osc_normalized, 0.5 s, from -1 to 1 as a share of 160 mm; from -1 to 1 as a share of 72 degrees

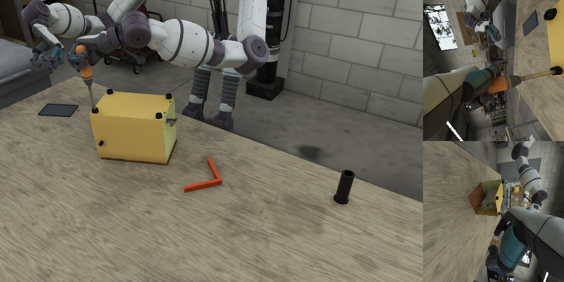R 772 -327 258, 79 14 -60, -18 98 0, 16, tips 24 33 133, 26 83 135, 9 54 92. L 912 -16 370, 86 -23 -45, 23 97 -6, 0, tips 86 -117 98, 31 -40 87, 7 -41 72. Base. Camera 1609 871 856, -71 -39 -58, -48 88 0

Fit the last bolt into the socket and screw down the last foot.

[0.000, 0.000, 0.000, 0.000, 0.000, 0.000, 0.74, 0.000, 0.000, 0.000, 0.000, 0.000, 0.000, 0.000, 0.000, 0.000, 0.002, 0.003, -0.005, 0.000, 0.000, 0.000, 1.00, 0.000, 0.000, 0.000, 0.000, 0.000, 0.000, 0.000, 0.000, 0.000, 0.000, 0.000, 0.000]
